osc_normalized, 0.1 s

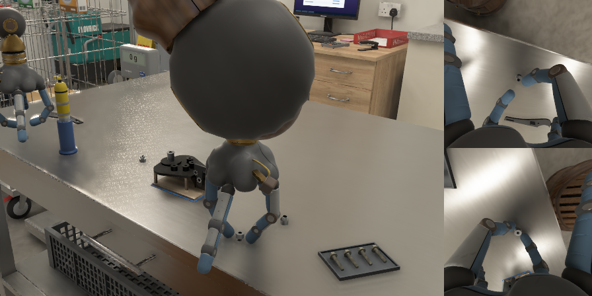R 452 -312 19, -1 -1 -100, -26 97 0, 23, tips 0 -21 179, 146 0 157, 0 21 179, -146 0 157. L 466 469 38, 0 0 -100, -86 50 0, 27, tips 0 24 163, 146 0 158, 0 -23 162, -146 0 157. Base. Camera -150 -767 488, 71 59 -37, 64 -77 1

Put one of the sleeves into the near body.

[0.000, 0.000, 0.000, 0.000, 0.000, 0.000, 0.87, 0.000, 0.008, 0.000, 0.000, 0.000, 0.000, 0.000, -0.009, 0.001, 0.000, 0.000, 0.000, 0.000, 0.000, 0.000, 0.000, 0.000, 0.000, 0.72, 0.000, 0.000, 0.000, 0.000, 0.000, 0.000, 0.000, 0.000, 0.000, 0.000, 0.000, 0.000, 0.000, 0.000, 0.000]
